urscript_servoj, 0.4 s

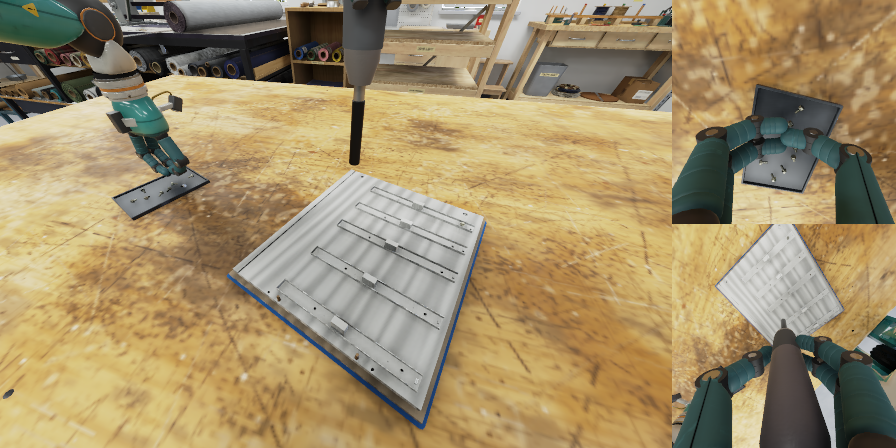R joints 112 29 -78 88 -73 88 48, 405 60 288, -3 0 -100, -82 -56 2, 21, tips 0 -18 143, 12 20 146, -12 19 146. L joints 53 67 -57 71 -98 73 -87, 491 453 19, 0 0 -100, -19 -98 0, 0, tips 0 6 128, 12 -5 130, -12 -4 130. Torso joints 480. Base. Head 15 45. Camera 187 21 277, 68 18 -71, 26 -97 0
servoj([1.9521, 0.4991, -1.3570, 1.5315, -1.2761, 1.5431, 0.8386]) # right
rq_move(213) # right
set_thumb([0.000, -0.018, 0.143]) # right
set_index([0.012, 0.020, 0.146]) # right
set_middle([-0.012, 0.019, 0.146]) # right
servoj([0.9318, 1.1634, -0.9880, 1.2430, -1.7167, 1.2799, -1.5128]) # left
rq_move(255) # left
set_thumb([0.000, 0.006, 0.128]) # left
set_index([0.012, -0.005, 0.130]) # left
set_middle([-0.012, -0.004, 0.130]) # left
set_torso([0.480])
set_base([0.000, 0.000, 0.0000])
set_head([0.2632, 0.7862])

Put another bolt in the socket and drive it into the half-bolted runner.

servoj([1.9529, 0.4995, -1.3561, 1.5313, -1.2749, 1.5442, 0.8385]) # right
rq_move(243) # right
set_thumb([0.000, 0.004, 0.133]) # right
set_index([0.012, -0.001, 0.137]) # right
set_middle([-0.012, 0.001, 0.139]) # right
servoj([0.9364, 1.1777, -0.9825, 1.2622, -1.7078, 1.2919, -1.5108]) # left
set_thumb([0.000, 0.005, 0.128]) # left
set_index([0.012, -0.004, 0.129]) # left
set_middle([-0.012, -0.004, 0.129]) # left
set_head([0.2607, 0.7854])
